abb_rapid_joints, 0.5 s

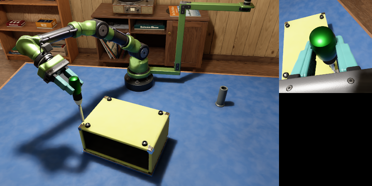R joints 38 46 4 42 8 130 37, 511 -149 333, 29 80 -53, 94 -34 0, 37. Camera 1140 166 814, -78 -11 -61, -13 99 -1
MoveAbsJ [37.6,46.2,4.3,41.9,7.7,130.0,36.5], vmax, fine, tool0;
g_MoveTo 37.0;

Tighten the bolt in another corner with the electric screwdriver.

MoveAbsJ [37.7,45.1,4.0,45.5,9.3,127.4,36.3], vmax, fine, tool0;
g_MoveTo 0.2;
